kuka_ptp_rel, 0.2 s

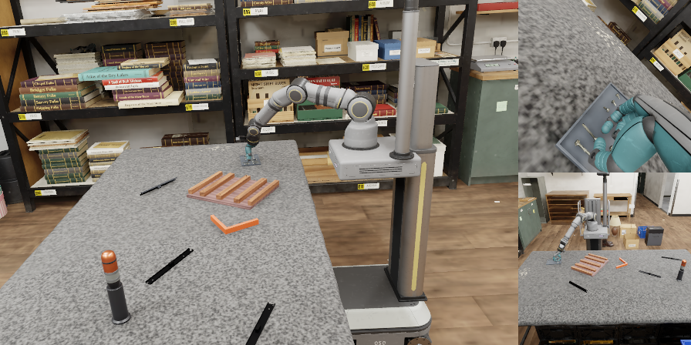R joints 19 70 -18 66 -15 25 74, 539 -332 13, 9 12 -99, 15 -98 -11, 2, tips 15 28 91, 15 50 92, 5 36 62. Torso joints 573. Base. Camera 436 1713 743, 2 -93 -36, -100 0 -6

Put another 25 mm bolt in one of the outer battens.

PTP_REL {A1 -0.14, A2 0.90, A3 0.01, A4 -1.63, A5 0.22, A6 1.17, A7 0.35}
GRIP(2.4)
